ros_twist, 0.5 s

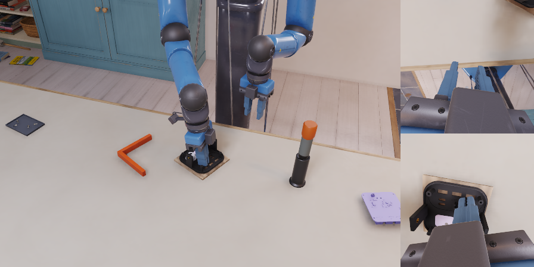R 489 44 32, 2 14 -99, 100 -9 1, 3. L 303 155 110, 0 0 -100, -26 -97 0, 33. Base. Camera 1292 293 807, -74 -24 -62, -31 95 0

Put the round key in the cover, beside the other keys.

right_twist: {linear: {x: 0.001, y: 0.004, z: -0.006}, angular: {x: -0.18, y: 0.03, z: 0.00}}
right_gripper: {position: 0.003}
left_twist: {linear: {x: 0.000, y: 0.000, z: 0.000}, angular: {x: 0.00, y: 0.00, z: 0.00}}
left_gripper: {position: 0.033}
cmd_vel: {linear: {x: 0.000, y: 0.000}, angular: {z: 0.000}}
